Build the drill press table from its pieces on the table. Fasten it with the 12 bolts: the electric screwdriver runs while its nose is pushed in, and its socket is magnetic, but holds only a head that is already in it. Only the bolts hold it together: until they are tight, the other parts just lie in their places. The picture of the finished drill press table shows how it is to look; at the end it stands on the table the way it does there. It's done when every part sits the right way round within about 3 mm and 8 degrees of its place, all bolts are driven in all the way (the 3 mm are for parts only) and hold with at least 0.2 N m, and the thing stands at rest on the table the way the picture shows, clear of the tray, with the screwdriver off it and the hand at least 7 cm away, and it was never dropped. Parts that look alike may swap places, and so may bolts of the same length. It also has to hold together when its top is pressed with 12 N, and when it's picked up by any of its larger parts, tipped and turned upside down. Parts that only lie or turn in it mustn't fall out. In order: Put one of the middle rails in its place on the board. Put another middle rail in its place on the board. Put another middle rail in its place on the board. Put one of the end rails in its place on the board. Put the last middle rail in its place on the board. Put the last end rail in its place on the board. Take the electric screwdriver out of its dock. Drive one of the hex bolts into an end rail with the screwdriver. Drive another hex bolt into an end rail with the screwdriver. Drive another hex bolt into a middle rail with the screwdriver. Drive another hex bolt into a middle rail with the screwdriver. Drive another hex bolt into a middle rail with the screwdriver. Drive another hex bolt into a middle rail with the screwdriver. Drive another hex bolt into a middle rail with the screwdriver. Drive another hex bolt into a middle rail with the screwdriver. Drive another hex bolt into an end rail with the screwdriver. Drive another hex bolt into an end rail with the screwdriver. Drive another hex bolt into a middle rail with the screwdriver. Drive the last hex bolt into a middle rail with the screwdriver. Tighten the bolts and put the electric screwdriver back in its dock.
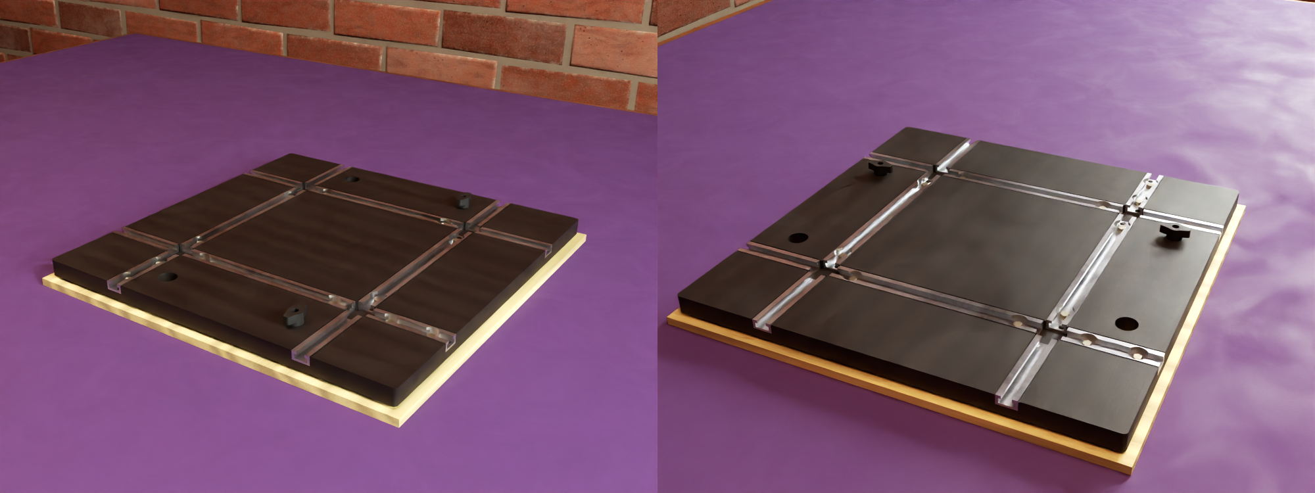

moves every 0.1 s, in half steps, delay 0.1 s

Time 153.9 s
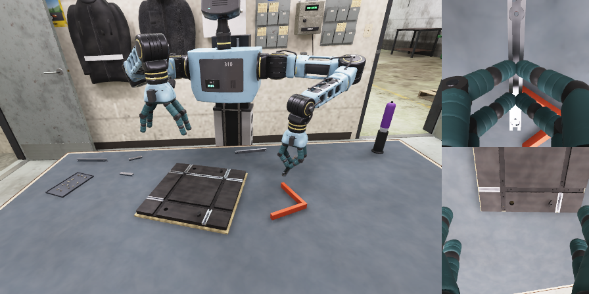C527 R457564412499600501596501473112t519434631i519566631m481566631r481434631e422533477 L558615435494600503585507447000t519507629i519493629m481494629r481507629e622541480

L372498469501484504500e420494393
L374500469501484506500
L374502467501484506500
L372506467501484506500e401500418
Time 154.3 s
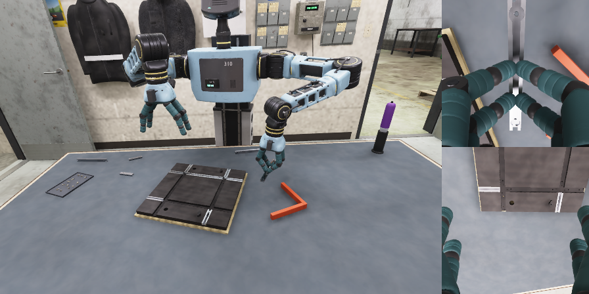C527 R457564412499600501596501473112t519434631i519566631m481566631r481434631e422533477 L537615429492600504589509455000t519507629i519493629m481494629r481507629e609540462

L370506465501484506500
L370508465501484506500
L374510465501486504500
L378514466501486504500
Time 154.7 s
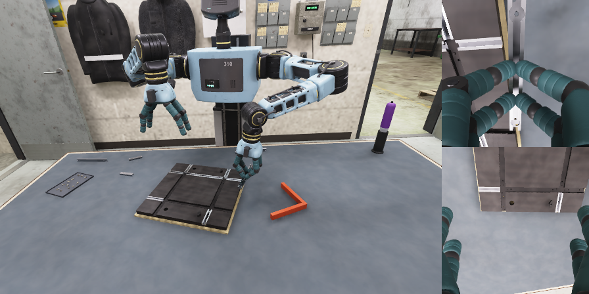C527 R457564412499600501596501473112t519434631i519566631m481566631r481434631e422533477 L516616423489599504592512464000t519507629i519493629m481494629r481507629e592541449

L390518471501486504500
L405524474501488504500e409518477
L428528481499492504500
L452530486499494504500
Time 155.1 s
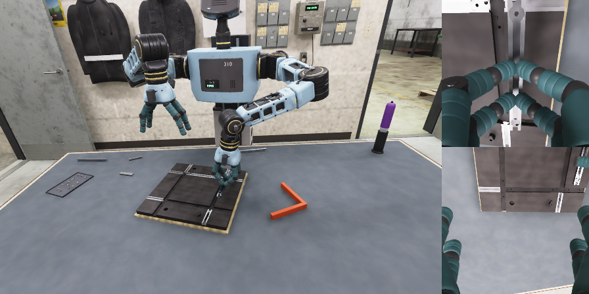C527 R456564412499600501596501473112t519434631i519566631m481566631r481434631e422533477 L498620419488599505595513471000t519507629i519493629m481494629r481507629e575544442

L471528492
L487524495
L494516499
L500508500
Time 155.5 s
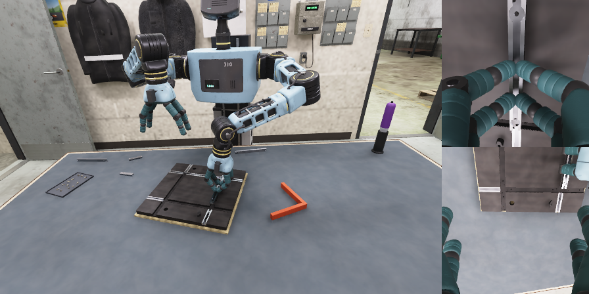C527 R457564412499600501596501473112t519434631i519566631m481566631r481434631e422533477 L492624417486599505595515473000t519507629i519494629m481494629r481507629e568546441

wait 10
L500500502
hold
hold
hold
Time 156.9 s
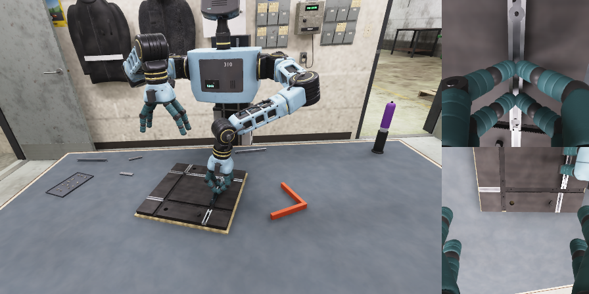C527 R457564412499600501596501473112t519434631i519566631m481566631r481434631e422533477 L492625417486599505595515472000t519507629i519494629m481494629r481507629e567547442

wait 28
L500500502498500500500
L499502504496500499500
L499504506
hold
L499504504
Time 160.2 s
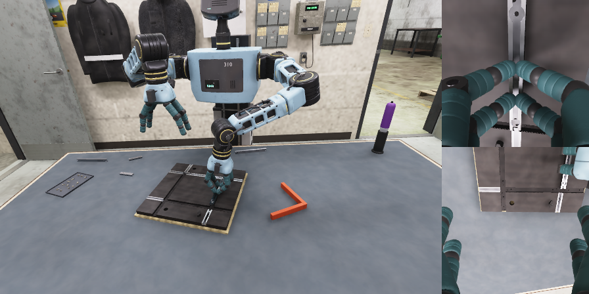C527 R457564412499600501596501473112t519434631i519566631m481566631r481434631e422533477 L492626417486599503595514472000t519507629i519494629m481494629r481507629e567547442

L500506502
L502506502
L504504501
hold
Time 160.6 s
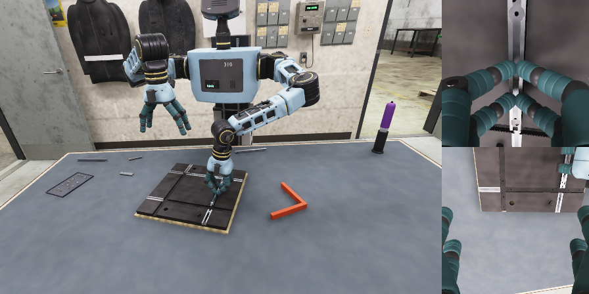C527 R457564412499600501596501473112t519434631i519566631m481566631r481434631e422533477 L492627417486599503595514472000t519507629i519494629m481494629r481507629e567548442

L506500501
L504502501497500495500
L500500502494500489500
L497502504493500482500
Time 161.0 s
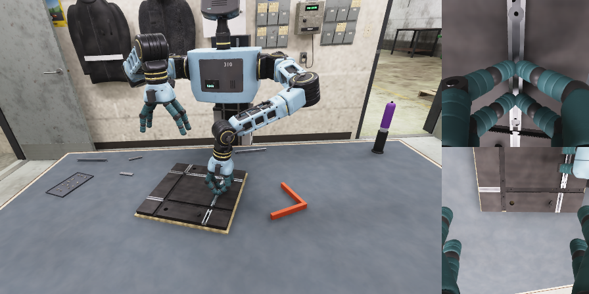C527 R456564412499600501596501473112t519434631i519566631m481566631r481434631e422533477 L493627417487599503595514472000t519507629i519493629m481494629r481507629e567548442

L497502504492500478500
L497502504494500480500
L497502504
L499502504
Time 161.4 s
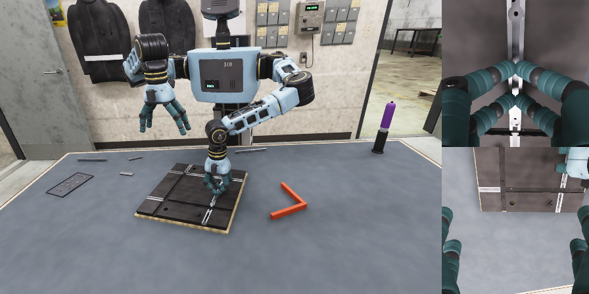C527 R456564412499600501596501473112t519434631i519566631m481566631r481434631e422533477 L492627417497600499596502472000t519507629i519493629m481493629r481507629e562547441

L500504502
hold
hold
hold
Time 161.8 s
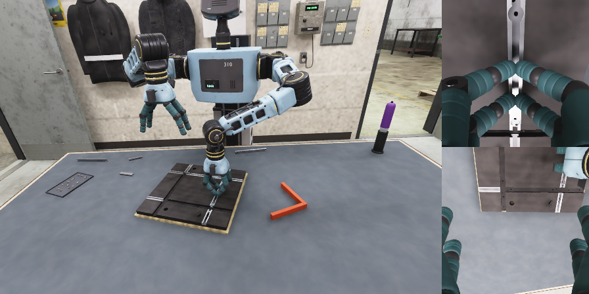C527 R457564412499600501596501473112t519434631i519566631m481566631r481434631e422533477 L492628417500600498596500472000t519507629i519493629m481493629r481507629e560547441

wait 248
R497500504t500506500i500494500m500494500r500506500 Lt500491496i500516492r500484491
R489502504500496500500t500512500i500488500m500488500r500512500 Lt500496498i500510495m500510494r500490495
R478506508498492500500t500511500 Lt500505501i500497500m500497500r500503500
R459514512498484500500t500511500i500489500m500489500r500511500e459496518 Lt500512502i500488502m500488502r500512502
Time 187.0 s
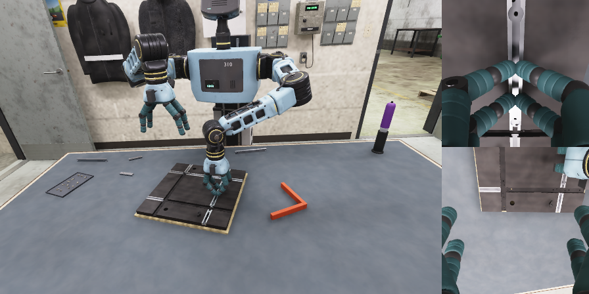C527 R456564412499600501596501473104t519440632i519560632m481560632r481440632e422533477 L492628417500600499596500472000t519507629i519493629m481493629r481507629e560547441

R437522517496476501500t500511500i500489500m500489500r500511500e439492530 L500500502t500514503i500486503m500487502r500513502e498496500
R415530523496468501500t500511500i500489500m500489500r500511500 L502496502t500514503i500485503m500487502r500512502
R400534530496460501500t500511500i500489500m500489500r500511500 L500494502t500511502i500488502m500490502r500505501
R388536536496456501500t500511500i500490500m500490500r500510500 L500486502i500490502m500494501
